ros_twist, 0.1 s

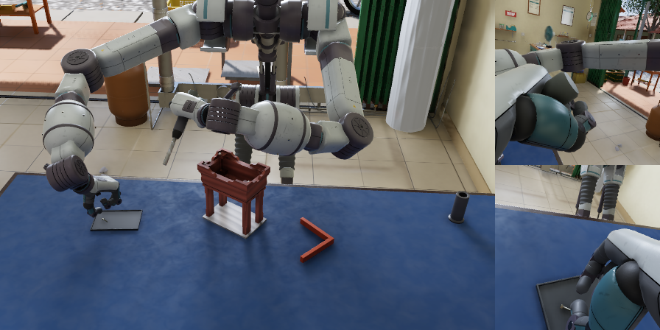R 657 -473 804, -4 -9 -99, -81 59 -2, 2, tips 24 42 133, 27 74 135, 9 54 92. L 512 -211 1083, -74 -12 -67, 12 94 -31, 0, tips 47 -80 126, 30 -52 80, 7 -50 80. Base. Camera 1868 71 1803, -83 -7 -55, -8 100 0

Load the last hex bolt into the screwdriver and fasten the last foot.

right_twist: {linear: {x: 0.010, y: 0.021, z: -0.060}, angular: {x: 0.00, y: 0.00, z: 0.00}}
right_gripper: {position: 0.002}
right_thumb: {thumb_x: 0.000, thumb_y: 0.000, thumb_z: 0.000}
right_index: {index_x: 0.000, index_y: 0.000, index_z: 0.000}
right_middle: {middle_x: 0.000, middle_y: 0.000, middle_z: 0.000}
left_twist: {linear: {x: 0.000, y: 0.000, z: 0.000}, angular: {x: 0.00, y: 0.00, z: 0.00}}
left_gripper: {position: 0.000}
left_thumb: {thumb_x: 0.000, thumb_y: 0.000, thumb_z: 0.000}
left_index: {index_x: 0.000, index_y: 0.000, index_z: 0.000}
left_middle: {middle_x: 0.003, middle_y: 0.000, middle_z: -0.010}
cmd_vel: {linear: {x: 0.000, y: 0.000}, angular: {z: 0.00}}
